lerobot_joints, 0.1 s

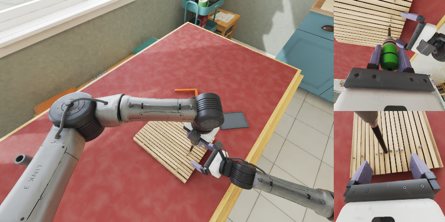R joints 33 60 -74 125 14 -24 -141, 404 -150 48, 54 66 -53, 78 -63 0, 94. L joints 83 2 -89 95 84 -91 54, 428 -108 192, -1 0 -100, -63 -77 1, 38. Torso joints 385. Base. Head 0 58. Camera 230 -1 681, 54 0 -84, 0 -100 0
{"right_j1.pos": 32.5, "right_j2.pos": 59.7, "right_j3.pos": -74.1, "right_j4.pos": 125.3, "right_j5.pos": 14.3, "right_j6.pos": -24.4, "right_j7.pos": -141.4, "right_grip.pos": 100, "left_j1.pos": 83.4, "left_j2.pos": 2.4, "left_j3.pos": -89.0, "left_j4.pos": 95.4, "left_j5.pos": 83.7, "left_j6.pos": -91.3, "left_j7.pos": 53.5, "left_grip.pos": 40, "t1.pos": 385.4, "forward.pos": 0.0, "left.pos": 0.0, "turn_left.pos": 0.0, "pan.pos": -0.3, "tilt.pos": 57.6}

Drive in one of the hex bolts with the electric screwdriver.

{"right_j1.pos": 32.4, "right_j2.pos": 59.6, "right_j3.pos": -74.1, "right_j4.pos": 125.3, "right_j5.pos": 14.3, "right_j6.pos": -24.6, "right_j7.pos": -141.4, "right_grip.pos": 100, "left_j1.pos": 83.3, "left_j2.pos": 2.4, "left_j3.pos": -89.3, "left_j4.pos": 95.4, "left_j5.pos": 83.6, "left_j6.pos": -91.4, "left_j7.pos": 53.6, "left_grip.pos": 30, "t1.pos": 385.0, "forward.pos": 0.1, "left.pos": 0.2, "turn_left.pos": 0.0, "pan.pos": -0.4, "tilt.pos": 57.6}
